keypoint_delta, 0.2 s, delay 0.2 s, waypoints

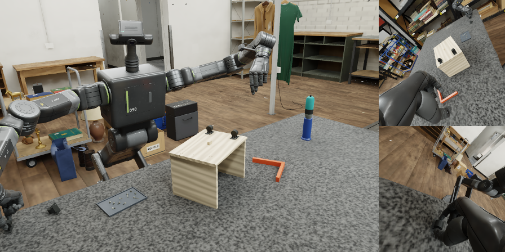R -590 573 739, 0 100 0, -25 0 97, 11, tips 15 29 124, 15 67 126, 6 43 74, -10 40 66, -21 39 60. L 268 315 1237, 0 100 0, 42 0 91, 22, tips 15 -21 124, 15 -72 126, 7 -44 74, -10 -40 66, -22 -39 59. Base. Camera 600, -2 35 94, 100 4 0

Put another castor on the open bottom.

R500500500497500511503500489t500508500i501490500m500500500r500500499l500500499 L500500500498500496502500504t500500500i500500500m500500500r500500500l500500500 B500500500
